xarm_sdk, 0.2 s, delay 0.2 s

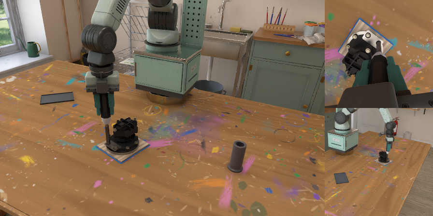R 489 7 157, 0 1 -100, 55 -83 -1, 30. Camera 1057 463 545, -80 -37 -47, -43 90 3
arm.set_servo_cartesian([489.5, 7.2, 156.8, -179.6, -0.6, 33.6])
arm.set_gripper_position(269)

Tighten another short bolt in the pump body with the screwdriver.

arm.set_servo_cartesian([489.4, 7.3, 152.0, -179.7, -0.8, 33.5])
arm.set_gripper_position(0)
